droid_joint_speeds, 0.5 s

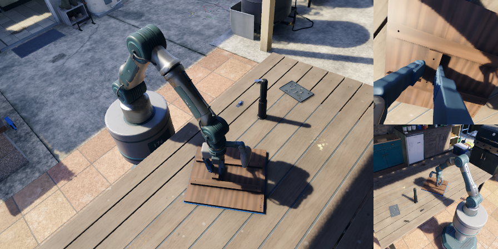R joints -1 34 103 0 42 59, 577 9 802, 0 0 -100, 84 54 0, 24. Torso joints 58. Base. Camera 1044 -436 1770, -57 40 -72, 69 71 -15

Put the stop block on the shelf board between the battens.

[0.00, 0.02, 0.01, 0.00, -0.03, 0.00, 1.00, 0.000, 0.000, 0.000, 0.000]
